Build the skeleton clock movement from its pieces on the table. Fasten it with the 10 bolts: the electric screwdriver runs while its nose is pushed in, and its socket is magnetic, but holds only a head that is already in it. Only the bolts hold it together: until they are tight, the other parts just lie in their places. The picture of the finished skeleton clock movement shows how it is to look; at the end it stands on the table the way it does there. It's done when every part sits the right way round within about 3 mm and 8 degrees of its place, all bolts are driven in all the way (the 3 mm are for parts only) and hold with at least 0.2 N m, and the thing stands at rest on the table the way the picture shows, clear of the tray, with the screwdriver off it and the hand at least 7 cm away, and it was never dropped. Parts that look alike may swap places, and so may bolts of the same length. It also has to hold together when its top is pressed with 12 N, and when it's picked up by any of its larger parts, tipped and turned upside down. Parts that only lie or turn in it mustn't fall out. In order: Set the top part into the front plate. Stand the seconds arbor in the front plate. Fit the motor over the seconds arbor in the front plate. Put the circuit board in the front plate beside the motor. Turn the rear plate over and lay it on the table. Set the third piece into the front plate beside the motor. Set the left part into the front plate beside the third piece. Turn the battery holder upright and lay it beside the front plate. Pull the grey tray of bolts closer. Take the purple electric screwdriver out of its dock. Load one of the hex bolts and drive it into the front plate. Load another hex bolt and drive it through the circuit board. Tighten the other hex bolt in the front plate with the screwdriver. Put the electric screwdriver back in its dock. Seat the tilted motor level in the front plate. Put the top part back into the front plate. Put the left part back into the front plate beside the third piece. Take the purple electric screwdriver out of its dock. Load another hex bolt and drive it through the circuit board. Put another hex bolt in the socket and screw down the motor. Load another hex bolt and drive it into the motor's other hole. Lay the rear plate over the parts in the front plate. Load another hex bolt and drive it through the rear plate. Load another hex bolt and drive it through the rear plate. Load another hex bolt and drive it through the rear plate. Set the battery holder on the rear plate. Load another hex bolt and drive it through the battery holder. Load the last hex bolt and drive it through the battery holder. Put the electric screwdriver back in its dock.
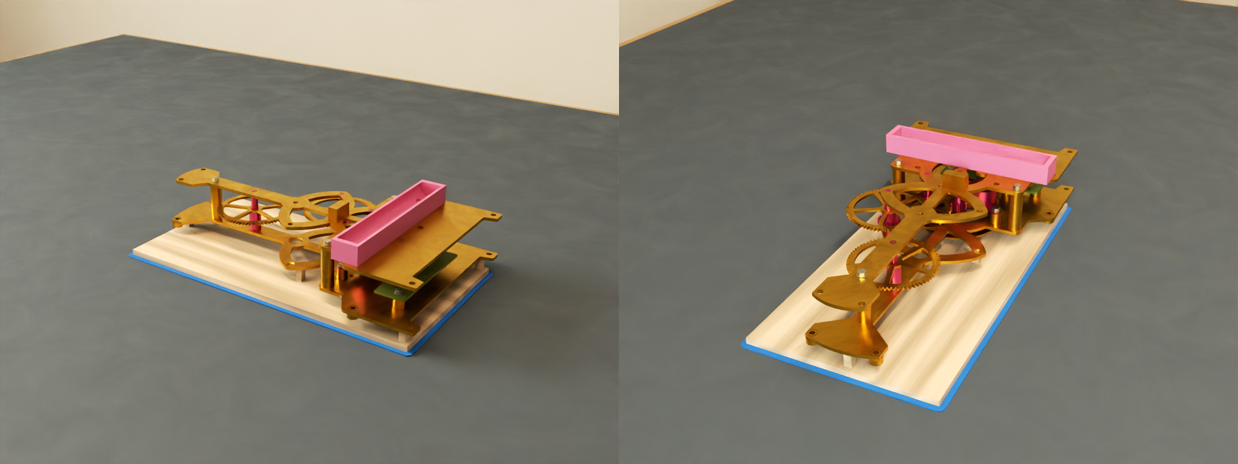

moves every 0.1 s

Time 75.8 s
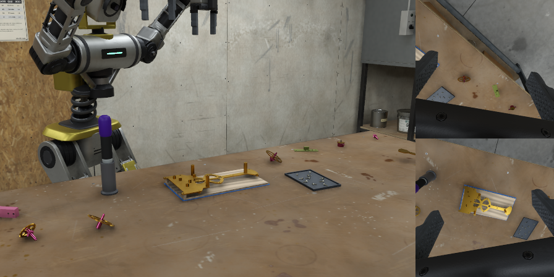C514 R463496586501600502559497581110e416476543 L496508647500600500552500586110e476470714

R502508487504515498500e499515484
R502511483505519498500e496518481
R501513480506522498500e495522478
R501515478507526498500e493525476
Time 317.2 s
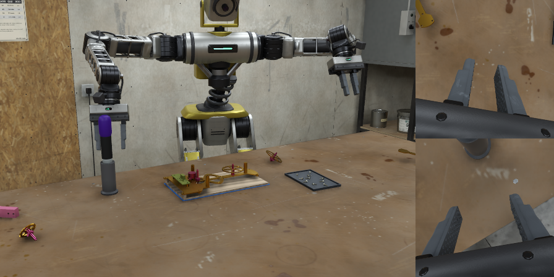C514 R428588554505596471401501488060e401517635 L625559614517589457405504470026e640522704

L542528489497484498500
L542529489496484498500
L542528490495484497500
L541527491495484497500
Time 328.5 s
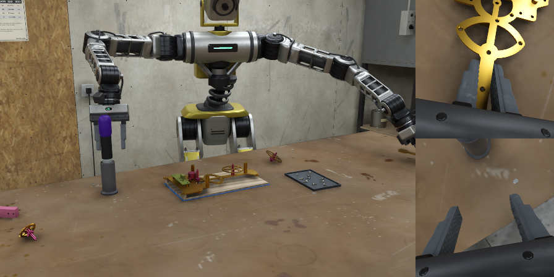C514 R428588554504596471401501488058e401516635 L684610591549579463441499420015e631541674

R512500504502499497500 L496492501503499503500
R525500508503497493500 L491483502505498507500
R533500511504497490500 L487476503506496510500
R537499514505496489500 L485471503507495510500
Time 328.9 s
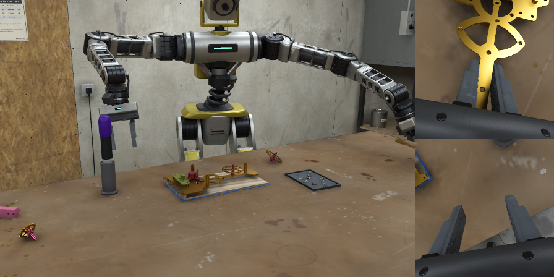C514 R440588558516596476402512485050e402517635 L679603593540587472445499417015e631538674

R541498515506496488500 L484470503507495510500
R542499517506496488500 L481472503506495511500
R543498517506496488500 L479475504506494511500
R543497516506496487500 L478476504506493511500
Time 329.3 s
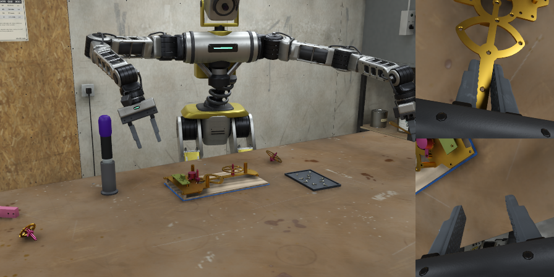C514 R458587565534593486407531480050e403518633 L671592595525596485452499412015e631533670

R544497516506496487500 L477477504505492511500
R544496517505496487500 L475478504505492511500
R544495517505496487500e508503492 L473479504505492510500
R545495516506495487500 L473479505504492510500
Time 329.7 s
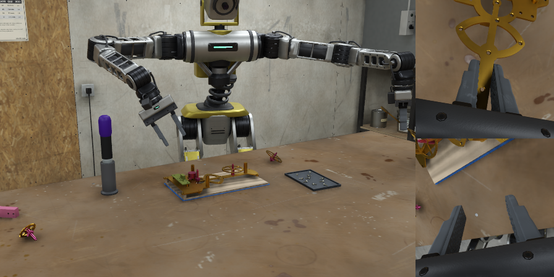C514 R478585572552585496416550478050e406520631 L659583597509600496464499407015e630528667

R545495514506495487500 L472481506503491511500
R543496515506496488500 L472484507504491511500
R542495515505496488500 L471483506503491511500
R542496516505496487500 L469484505502491511500
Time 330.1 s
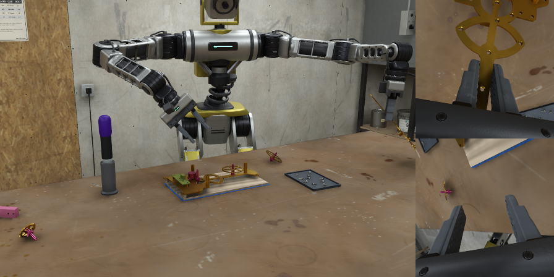C514 R497584579567574507428566478050e411524626 L647576599491600501477499403015e630526668

R542496516506496487500 L469485507502490511500
R542495516506496487500 L468486507502490511500
R542495516505496488500 L468487507502490511500
R542495517505496488500e517514490 L467488507501490511500
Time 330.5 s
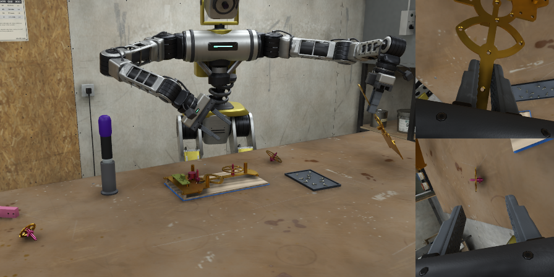C514 R515582586578560517443580480050e418531622 L633570602474596501492499400015e632526671

R542495516506496487500 L467488507500490511500e508502515
R541494515506496487500 L467488507500489511500
R541493515506496487500 L466486507500489511500
R541495516505496488500 L466489507499489511500
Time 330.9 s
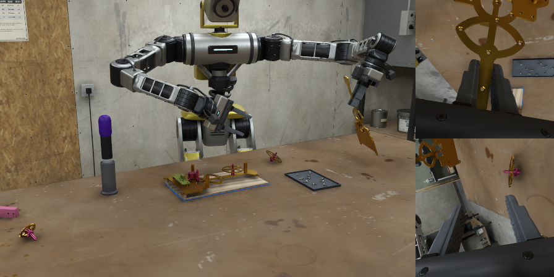C514 R534579593587542528461591485050e427539619 L618565605458591496508499400015e635527678

R541496515505496488500 L466490506498489511500
R541496515506496487500 L465491506498489511500
R540495515506496487500 L465492505498489511500
R539493516505497488500 L465493505498489511500
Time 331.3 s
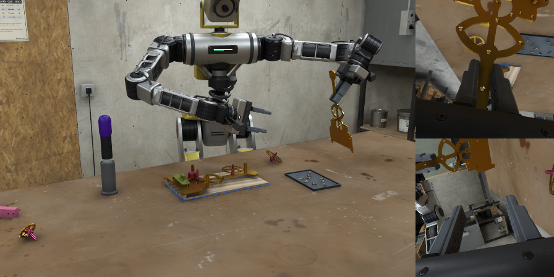C514 R551577599591522536479597491050e440550618 L603562608445582485525499403015e638528686

R537493515505497489500 L465493505497489510500
R535495513505497489500e533515504 L466494506497489509500
R531497510504497490500 L471495505498491508500
R526498509503498492500 L477495504498493507500
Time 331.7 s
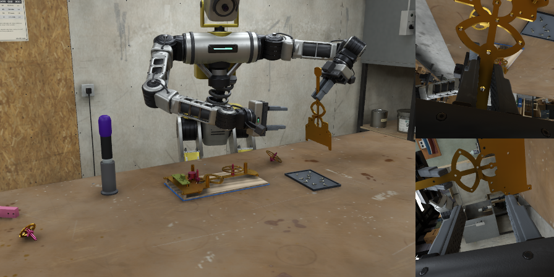C514 R566575605591506541495600498050e454557619 L589560610438574474539500408015e639528694

R520498507503498494500 L483497503498494505500
R515497505502499496500 L489497502499496503500
R508498503501500498500 L494498501499498502500
hold
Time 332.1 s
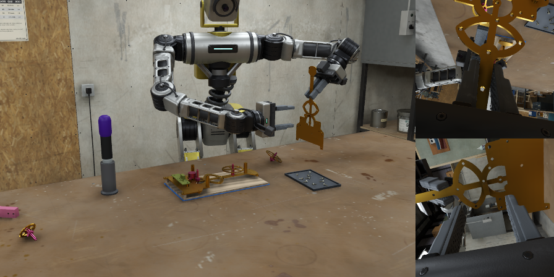C514 R571575607591500542500600500050e461559621 L585559611436570469544500410015e640528697

L500499500500500500500
hold
hold
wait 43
R503500501500500500490
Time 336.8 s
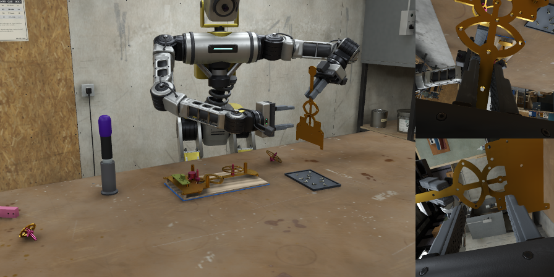C514 R571575607591500542500600500050e461559621 L585559611436571469543500410015e640528697

R512501505500499499500
R520502509
R520502509501500499500
R514501506
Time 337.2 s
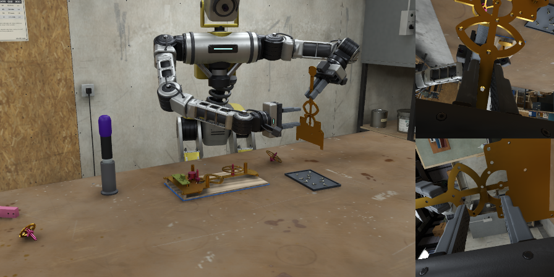C514 R578575610590498543501600501040e468560622 L585559611436571469543500410015e640528697

R506500503
hold
hold
hold
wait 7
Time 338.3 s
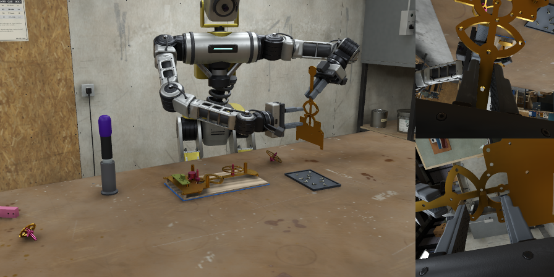C514 R579575610590498543501600501040e469561622 L585559611436571469543500410015e640528697

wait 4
R500500500500499500500
hold
R501500501500500500479
R504500502
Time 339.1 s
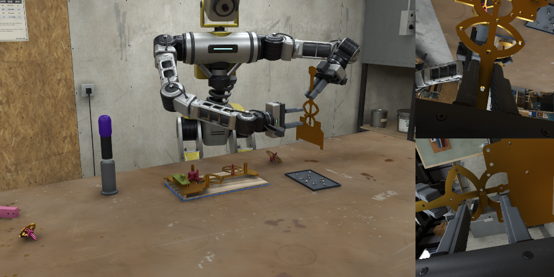C514 R580575610590498543502600501022e469560622 L585559611436571469543500410015e640528697

R509500504
R511500505
R511500505
R508500504
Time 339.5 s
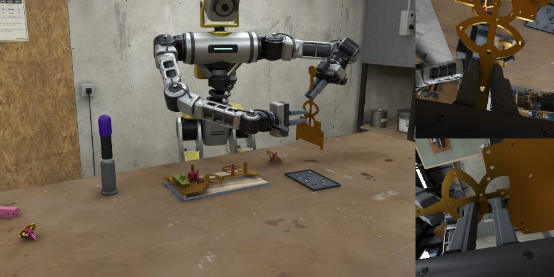C514 R583575612590498543501600501019e473560623 L585559611436571469543500410015e640528697

R506500503
R503500502
R501500501
R500500500
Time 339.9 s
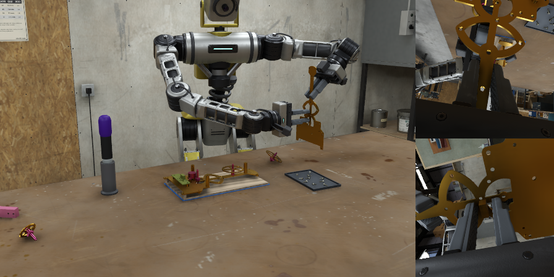C514 R585575613590498543501600501019e474561624 L585559611436571469543500410015e640528697

R500500500500500500481
hold
hold
hold
L500499500
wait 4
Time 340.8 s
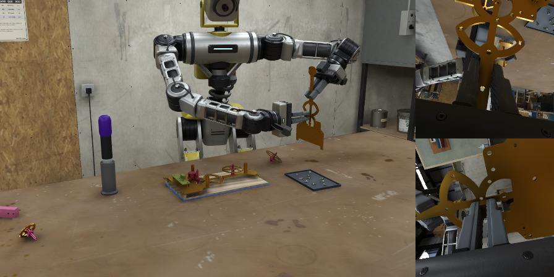C514 R585575613590498543502600501007e474561624 L585559611436571470543500410015e640528697

hold
L500499500500500500518
R500500500
hold
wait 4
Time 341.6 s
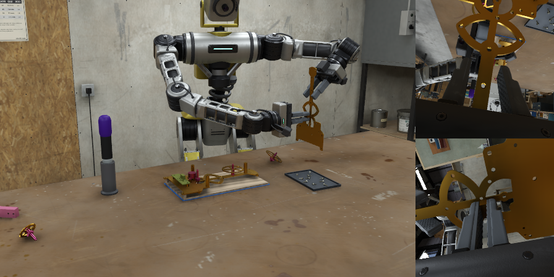C514 R585576613590499543501600501007e474560624 L585559611436571469543500410033e640528696

hold
hold
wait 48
R491500496499500501500 L506493503
R478500490498500503500 L514483508499501500500
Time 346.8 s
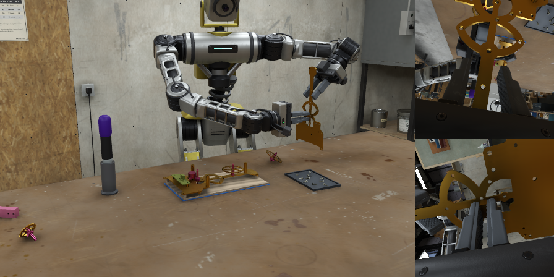C514 R584576613590499543500600501007e473560623 L586558611436571470543500410033e640527697

R474500488496500508500 L521472510496505496500
R479499491494500513500 L523466511491510491500
R485498494493500516500 L521467509487516486500
R486498494493500517500 L516471507484520482500
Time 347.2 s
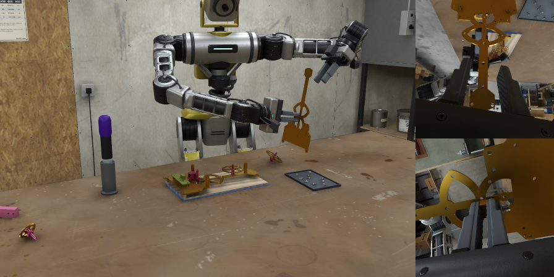C514 R576576609589516543485599494007e463551617 L594547615440574469533488406033e640524701

R487498494493500517500 L511473505482522480500
R487498495492500516500 L509473504481523480500
R487497496492500516500 L511476503482524480500
R486497495493500517500 L515480504483524479500
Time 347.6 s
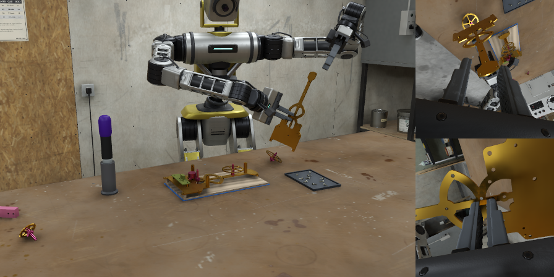C514 R569575606580546538458589482007e460535612 L600534617454582466487456411033e640522698

R487498494492500517500 L519487506485524479500
R487500495492500517500 L523495510487525478500
R487501495492500517500 L527499512488526478500
R486502494493500516500 L529500514489526478500
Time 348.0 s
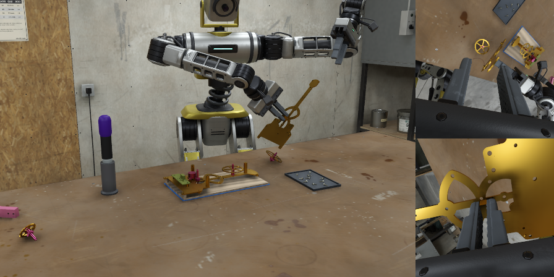C514 R563575604565569531436572472007e462519611 L610530621468587463442451435033e640521701

R486505494492500516500 L529501513489526478500
R486507494492500517500 L527503511490527477500
R486508495492501517500e518474507 L525508509492527477500
R485508494492501517500 L521514508494526478500
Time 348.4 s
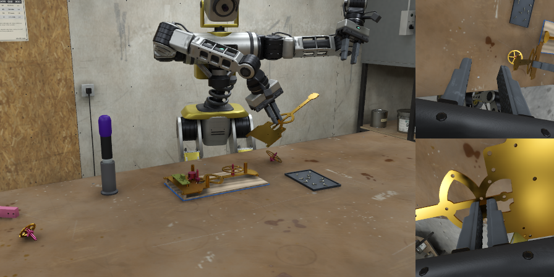C514 R557578601545587522420550466007e468508613 L622532626483590460409470471033e640521709

R485507494492500517500 L517517507495524480500
R486506494492500517500 L513516506496520483500
R486508495492500517500 L510514504498516486500
R486508494492500516500 L507510503498512490500
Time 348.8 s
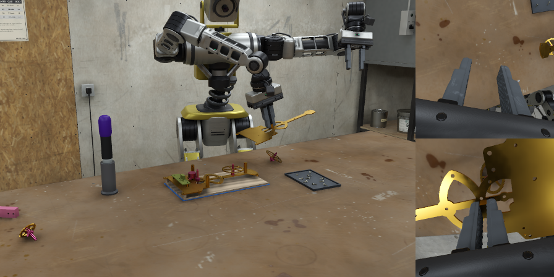C514 R551582599521597511411524462007e477501617 L628539629494591458400495502033e639520716

R486506494493500515500 L504506502499507494500
R488504496494501513500e513499504
R491502497495501510500
R493501497496500508500e506504501
